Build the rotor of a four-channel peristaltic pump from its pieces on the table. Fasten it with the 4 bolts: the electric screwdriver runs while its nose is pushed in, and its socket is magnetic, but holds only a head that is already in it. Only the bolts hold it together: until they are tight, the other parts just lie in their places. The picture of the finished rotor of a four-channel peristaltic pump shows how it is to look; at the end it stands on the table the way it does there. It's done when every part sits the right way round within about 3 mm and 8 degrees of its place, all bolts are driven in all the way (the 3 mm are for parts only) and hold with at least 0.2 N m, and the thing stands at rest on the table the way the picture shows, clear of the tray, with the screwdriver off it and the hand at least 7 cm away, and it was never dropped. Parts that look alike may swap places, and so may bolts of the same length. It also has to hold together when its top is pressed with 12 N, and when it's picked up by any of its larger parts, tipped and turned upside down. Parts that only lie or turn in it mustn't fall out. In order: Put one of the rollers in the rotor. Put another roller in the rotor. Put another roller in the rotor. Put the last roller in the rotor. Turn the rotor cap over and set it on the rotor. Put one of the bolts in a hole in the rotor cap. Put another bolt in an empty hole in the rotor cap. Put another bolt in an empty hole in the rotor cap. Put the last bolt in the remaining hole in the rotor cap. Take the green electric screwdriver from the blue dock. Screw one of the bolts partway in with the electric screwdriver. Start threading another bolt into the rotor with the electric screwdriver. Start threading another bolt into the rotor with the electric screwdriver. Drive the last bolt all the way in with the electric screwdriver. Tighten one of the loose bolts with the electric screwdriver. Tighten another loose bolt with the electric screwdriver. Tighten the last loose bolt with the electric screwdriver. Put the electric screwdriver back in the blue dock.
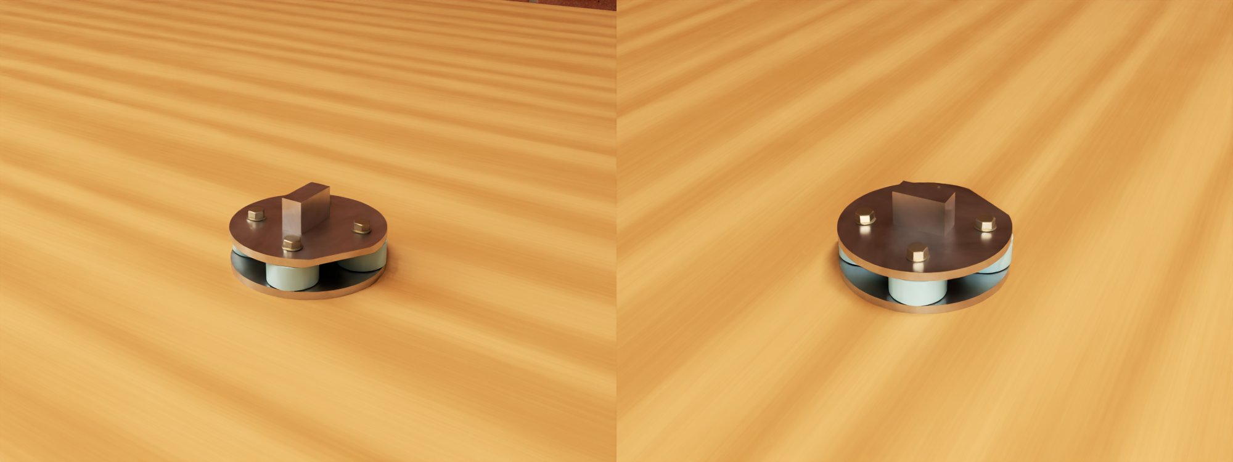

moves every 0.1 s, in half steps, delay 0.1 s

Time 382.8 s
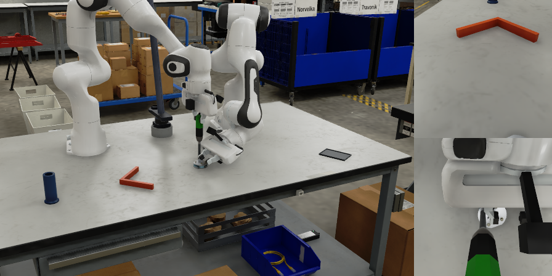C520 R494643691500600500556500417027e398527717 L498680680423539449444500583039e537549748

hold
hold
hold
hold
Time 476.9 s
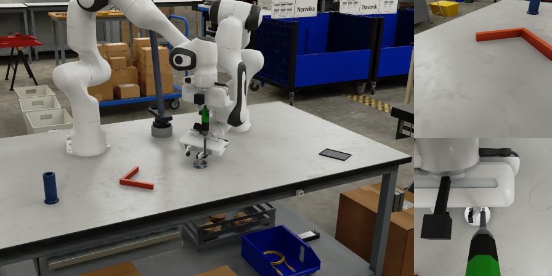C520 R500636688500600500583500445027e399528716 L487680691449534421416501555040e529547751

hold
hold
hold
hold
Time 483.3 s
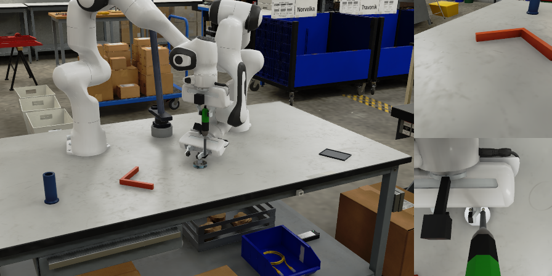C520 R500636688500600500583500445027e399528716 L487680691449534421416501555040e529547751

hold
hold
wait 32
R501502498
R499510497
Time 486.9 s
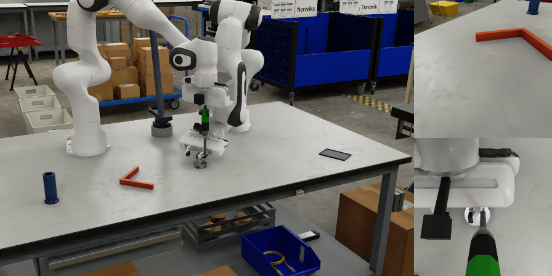C520 R500636688500600500583500445027e399528716 L487680691449534421416501555040e529547751

R499516497 L499500502
R499518497 L501498503
R501516498
R500512500 L501498498
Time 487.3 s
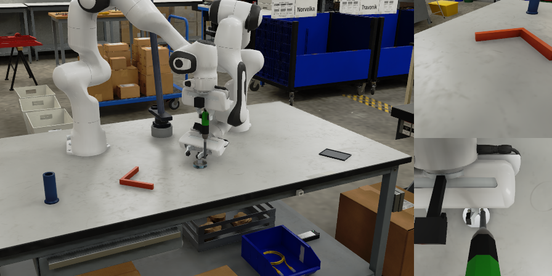C520 R500640688500600500583500445027e401528715 L487679691449534421416500555040e529547751

R499508502
R500506500
R500504500
R500502500
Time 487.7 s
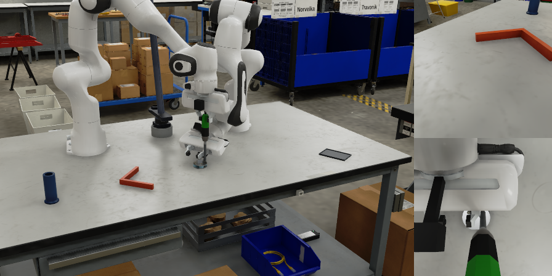C520 R500642688500600500583500445027e402529714 L487679691448534421416500555040e529546751

R500504500
hold
hold
R501504503
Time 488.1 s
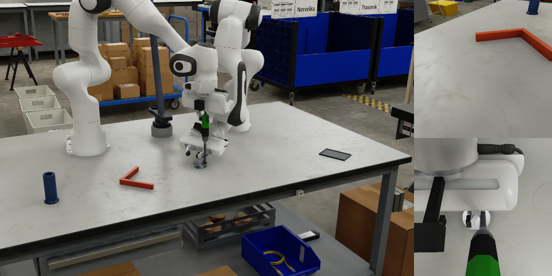C520 R500642688500600500583500445027e402529714 L487679691448534421416500555040e529546751

hold
R501504503
hold
hold
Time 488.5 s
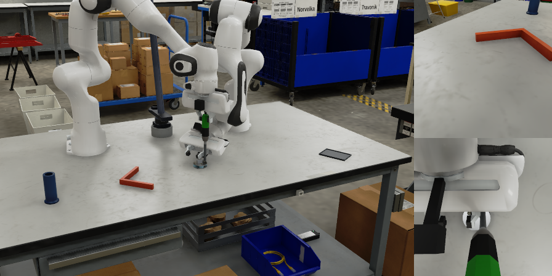C520 R500642688500600500583500445027e402529714 L487679691448534421416500555040e529546751

R500506500
R500508500 L499502502
R500508500 L501504503
R498508499 L499506502
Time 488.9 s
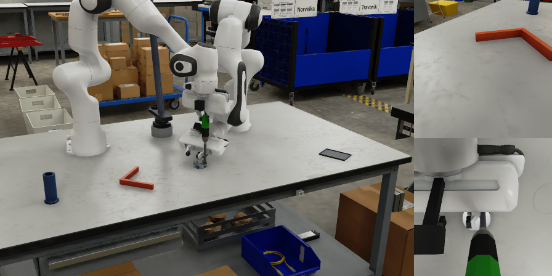C520 R500642688499600500583500445027e403529713 L487679691448534421416500555040e529546751

R498510499 L500504500
R498512499 L500506500
hold
hold
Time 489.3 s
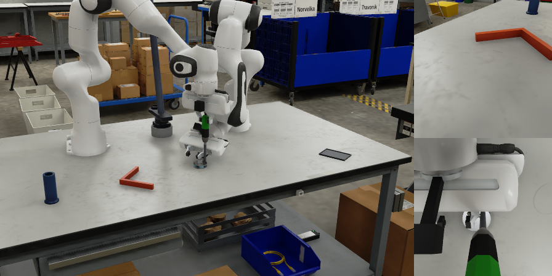C520 R500643688499600500583500445027e403529713 L487680691449534421416501555039e529547751

hold
hold
hold
hold
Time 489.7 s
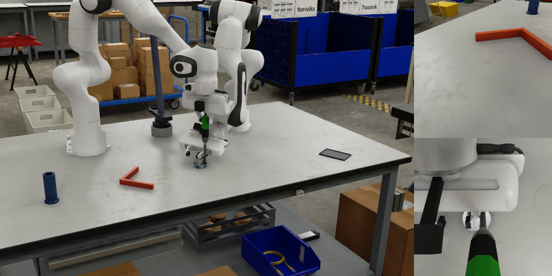C520 R500643688499600500583500445027e403529713 L487680691449534421416501555040e529547751

hold
hold
hold
hold
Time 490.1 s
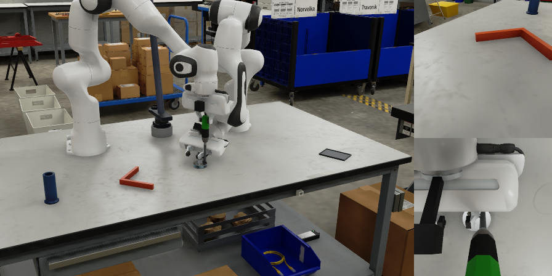C520 R500643688499600500583500445027e403529713 L487680691449534421416501555040e529547751

hold
hold
hold
hold
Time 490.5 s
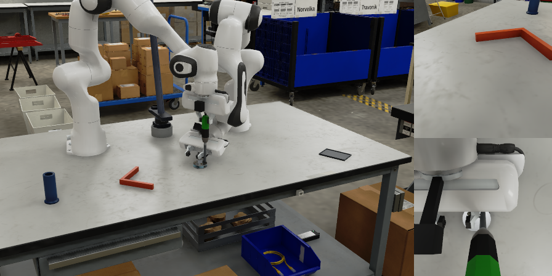C520 R500643688499600500583500445027e403529713 L487680691449534421416501555040e529547751

hold
hold
hold
hold
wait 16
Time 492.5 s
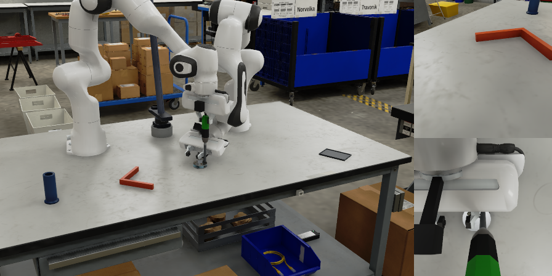C520 R500643688500600500583500445027e403529713 L487680691449534421416501555040e529547751

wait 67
R499504502 L499502502
L500498500
R499504502 L501496498
L502498497502500501500
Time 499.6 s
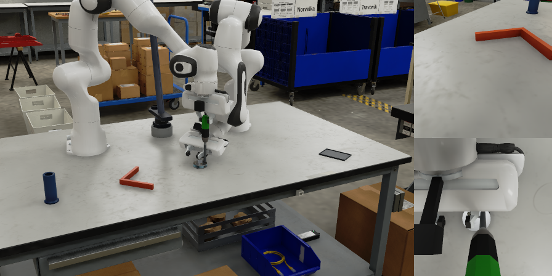C520 R500643688500600499583500445027e403529713 L487679691449534421416500555040e529547751

hold
L501504498
L500504500
L500504500
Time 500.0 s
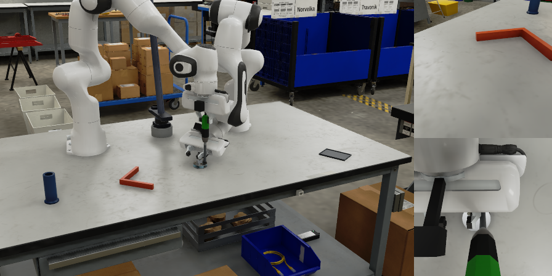C520 R500643688500600499583500445027e403529713 L487680690448534421416500555040e529547751

R500506500
R500508500
hold
hold
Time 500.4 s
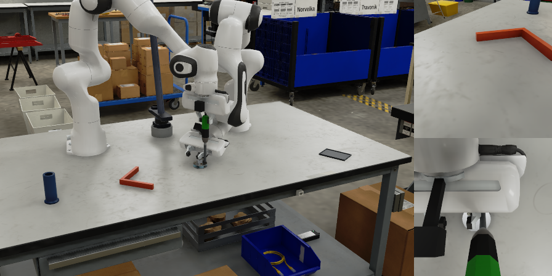C520 R500643688499600499583500445027e403529713 L487680690448534421416500555040e529547751

hold
hold
hold
hold
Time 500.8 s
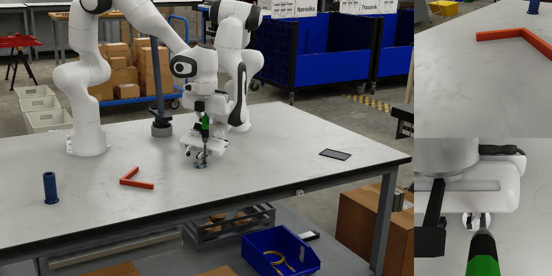C520 R500643688499600499583500445027e403529713 L487680690448534421416500555040e529547751

hold
hold
hold
hold
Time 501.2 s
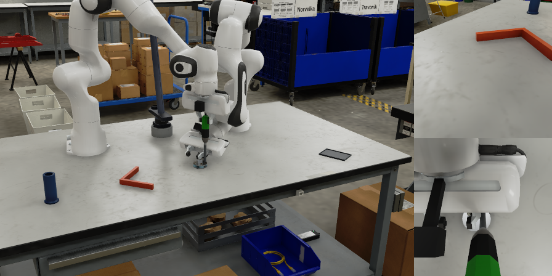C520 R500643688500600500583500445027e403529713 L487680690448534421416500555040e529547751

hold
hold
hold
hold
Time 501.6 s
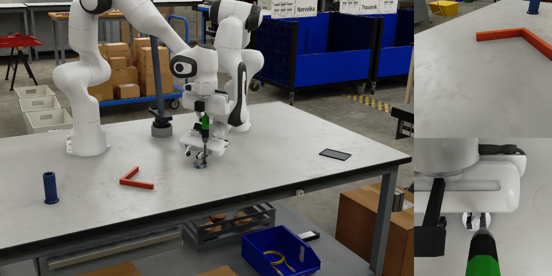C520 R500643688500600500583500445027e403529713 L487680690449534421416500555040e529547751

hold
hold
hold
hold
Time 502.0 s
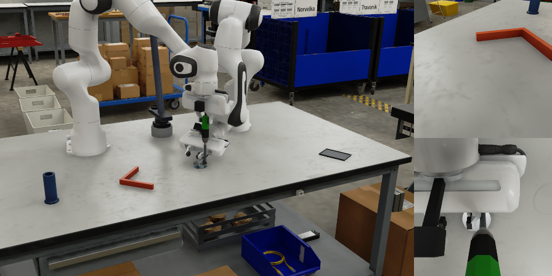C520 R500643688500600500583500445027e403529713 L487680690449534421416500555040e529547751

hold
hold
hold
hold
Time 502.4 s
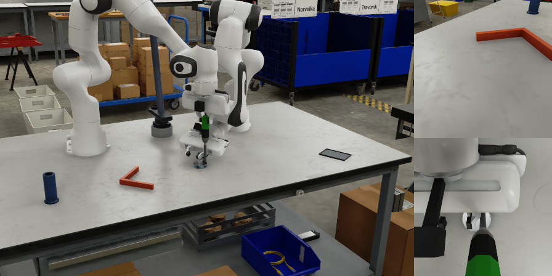C520 R500643688500600500583500445027e403529713 L487680690449534421416500555040e529547751

hold
hold
hold
hold
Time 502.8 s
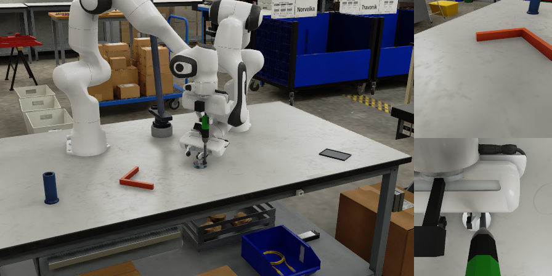C520 R500643688500600499583500445027e403529713 L487680690449534421416500555040e529547751

hold
hold
hold
hold
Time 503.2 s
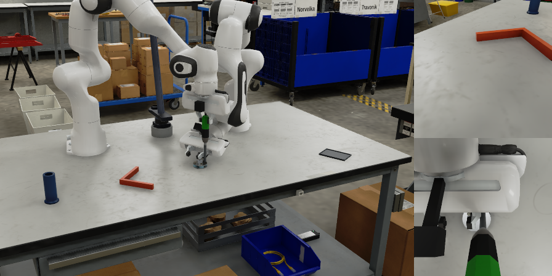C520 R500643688500600499583500445027e403529713 L487680690449534421416500555040e529547751

hold
hold
hold
hold
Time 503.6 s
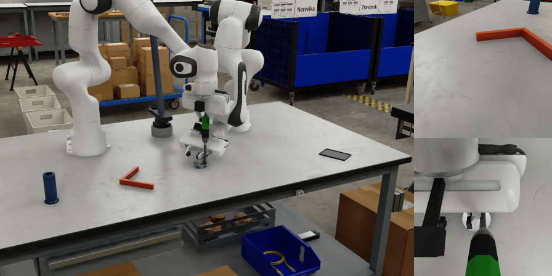C520 R500643688500600500583500445027e403529713 L487680691449534421416500555040e529547751

hold
hold
hold
hold
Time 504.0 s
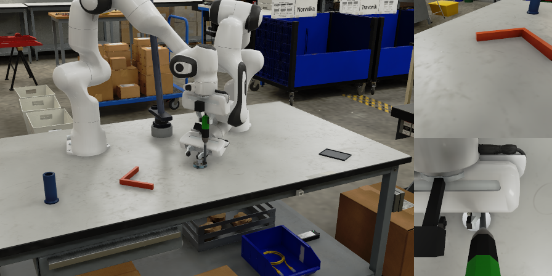C520 R500643688500600499583500445027e403529713 L487680690449534421416500555040e529547751

hold
hold
hold
hold
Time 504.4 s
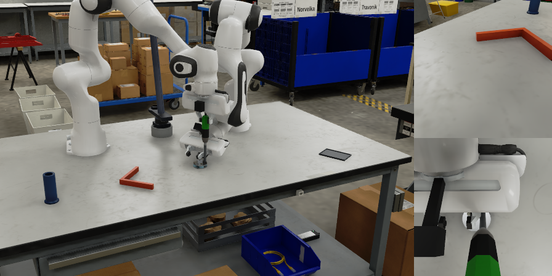C520 R500643688500600499583500445027e403529713 L487680690449534421416500555040e529547751

hold
hold
hold
hold
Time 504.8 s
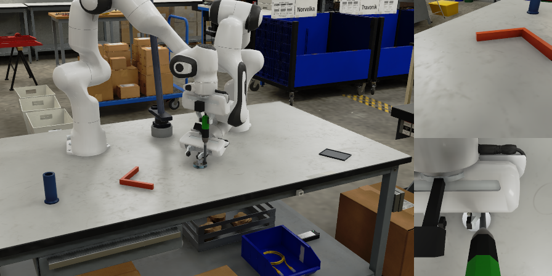C520 R500643688500600500583500445027e403529713 L487680690449534421416500555040e529547751

hold
hold
hold
hold
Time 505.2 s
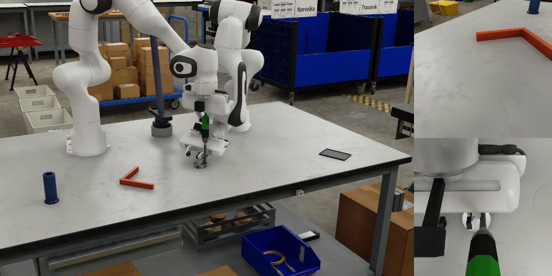C520 R500643688500600500583500445027e403529713 L487680690449534421416500555040e529547751

hold
hold
hold
hold
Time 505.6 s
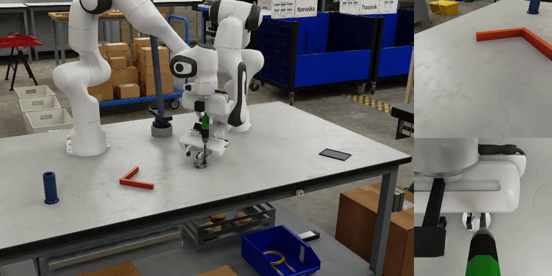C520 R500643688500600500583500445027e403529713 L487680690449534421416500555040e529547751

hold
hold
hold
L500504500
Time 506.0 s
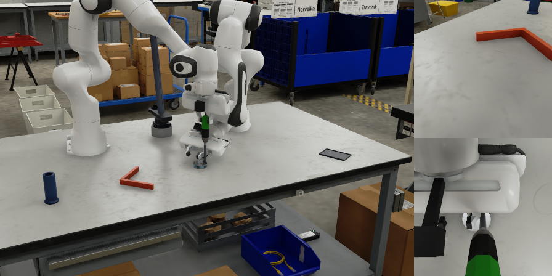C520 R500643688500600500583500445027e403529713 L487680690449534421416500555040e529547751

hold
hold
L499506502
L499508502
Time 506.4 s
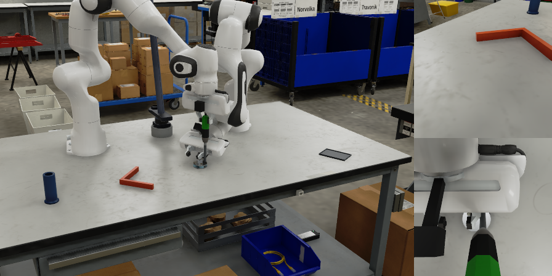C520 R500643688500600499583500445027e403529713 L487680690449534421416500555040e529547751

R498508499 L499510502
L499512502
hold
R499508502
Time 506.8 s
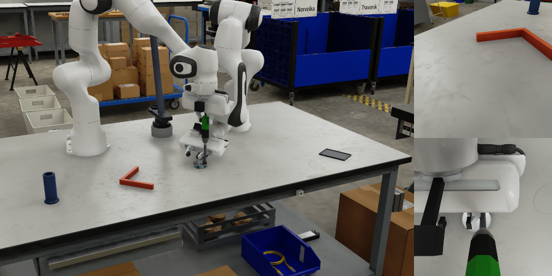C520 R500643688500600500583500445027e403529713 L487680690449533421416501555040e529547750

hold
hold
L499512502
hold
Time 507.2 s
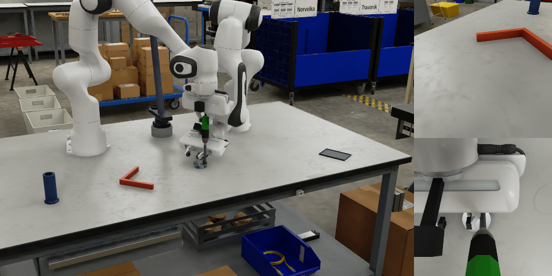C520 R500643688500600499583500445027e403529713 L487680690449533421416502555040e529547750

R498508499
hold
hold
hold
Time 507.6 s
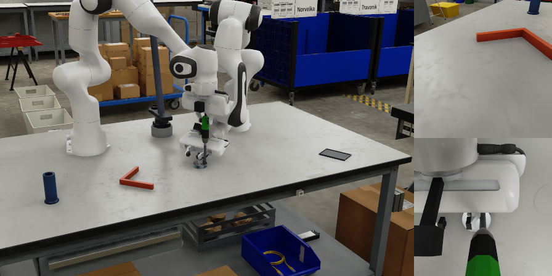C520 R500644688500600500583500445027e403529713 L487680690449533421416502555040e529547750

hold
R497508501
hold
R500508500
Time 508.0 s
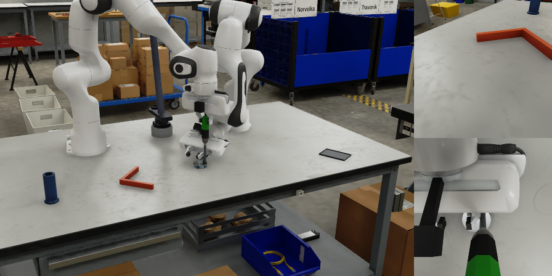C520 R500644688500600500583500445027e403529713 L487680690449533421416502555040e529547750

R500508500
hold
R497508501
hold
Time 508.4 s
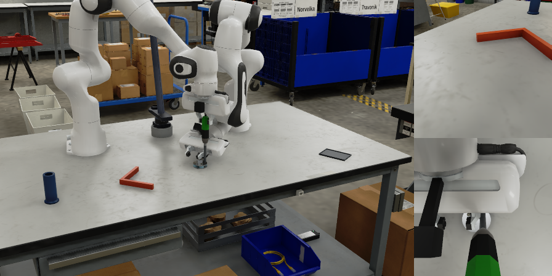C520 R500644688500600500583500445027e403530713 L487680690449533421416502555040e529547750

hold
hold
hold
hold
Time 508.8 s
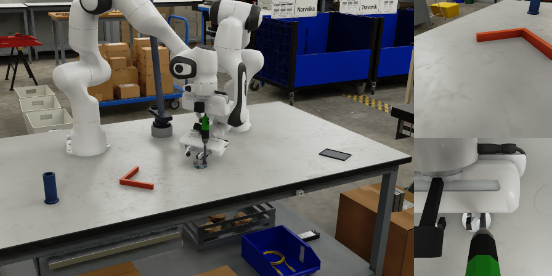C520 R500644688500600500584500445027e403530713 L487680690449533421416502555040e529547750

hold
hold
hold
hold
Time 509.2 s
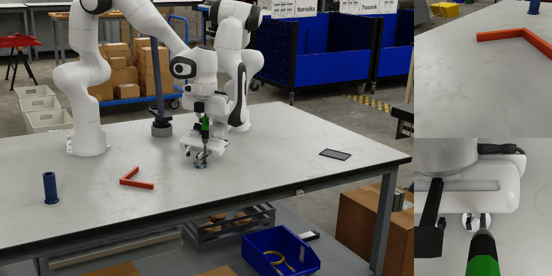C520 R500644688500600500583500445027e403530713 L487680690449533421416502555040e529547750

hold
hold
hold
hold
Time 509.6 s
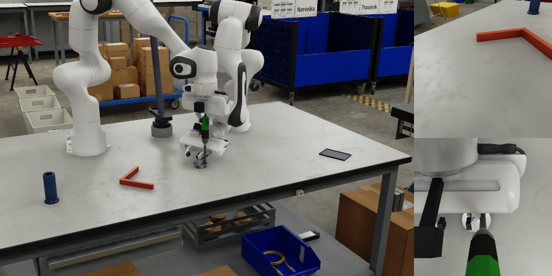C520 R500644688500600500583500445027e403530713 L487680690449533421416502555040e529547750

hold
hold
hold
hold
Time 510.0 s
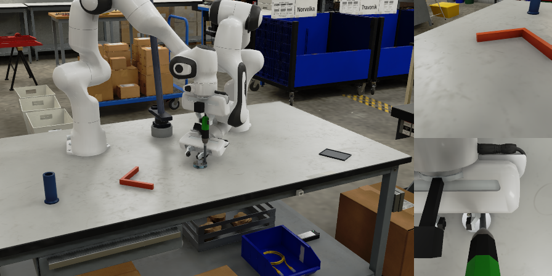C520 R500644688500600500583500445027e403530713 L487680690449533421416502555040e529547750

hold
hold
hold
hold
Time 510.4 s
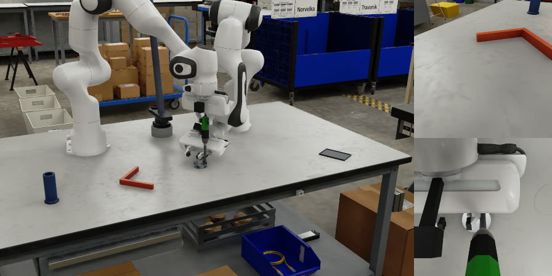C520 R500644688500600500583500445027e403530713 L487680690449533421416502555040e529547750

hold
hold
hold
hold
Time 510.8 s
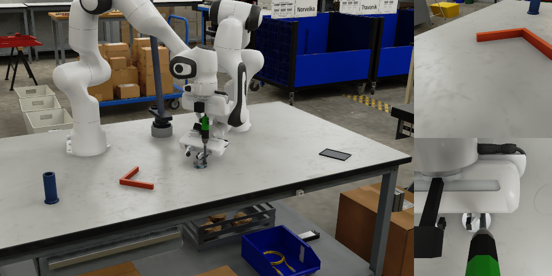C520 R500644688500600500583500445027e403530713 L487680690449533421416502555040e529547750

hold
hold
hold
hold
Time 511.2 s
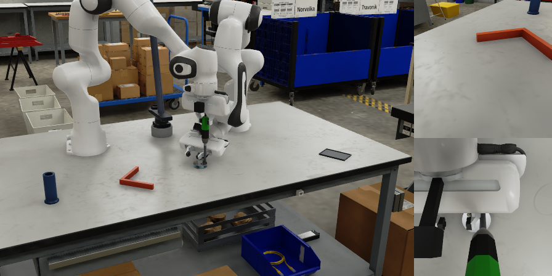C520 R500644688500600500583500445027e403530713 L487680690449533421416502555040e529547750

hold
hold
hold
hold
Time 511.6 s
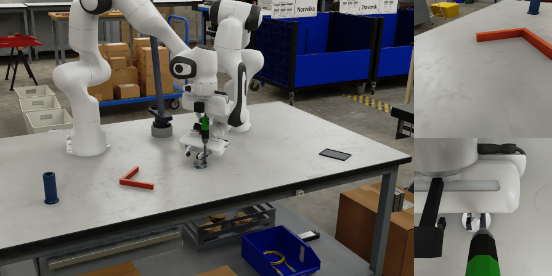C520 R500644688500600500583500445027e403530713 L487680690449533421416502555040e529547750

hold
hold
hold
hold
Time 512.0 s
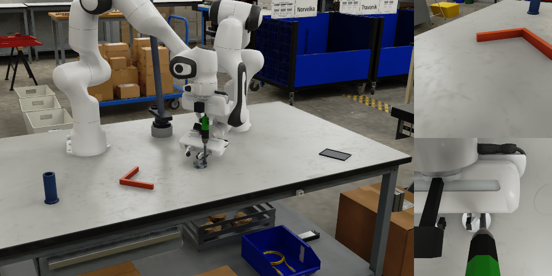C520 R500644688500600500583500445027e403530713 L487680690449533421416502555040e529547750

hold
hold
hold
hold
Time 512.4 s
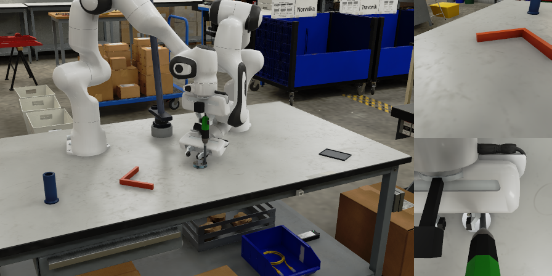C520 R500644688500600500583500445027e403530713 L487680690449533421416502555040e529547750

hold
hold
hold
hold
